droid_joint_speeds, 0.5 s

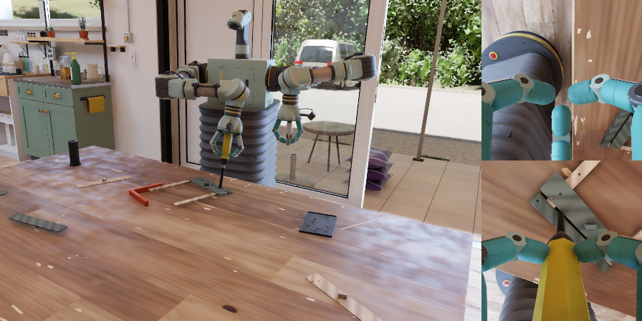R joints 87 -2 -90 91 -143 119 -23, 471 81 132, 19 -10 -98, -26 -96 5, 25, tips 0 -21 132, 18 10 132, -17 10 132. L joints 116 62 -116 131 -112 96 49, 367 291 176, 0 0 -100, 97 22 0, 14, tips 0 15 133, 13 -8 133, -13 -8 133. Torso joints 318. Base. Camera 1779 523 536, -92 -27 -29, -29 96 3

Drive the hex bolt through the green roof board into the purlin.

[-0.01, 0.00, 0.00, 0.00, 0.00, 0.00, 0.00, 0.93, 0.000, 0.000, 0.000, 0.000, 0.000, 0.000, 0.000, 0.000, 0.000, 0.00, 0.00, 0.00, 0.00, 0.00, 0.00, 0.00, 0.90, 0.000, 0.000, 0.000, 0.000, 0.000, 0.000, 0.000, 0.000, 0.000, 0.000, 0.000, 0.000, 0.000]
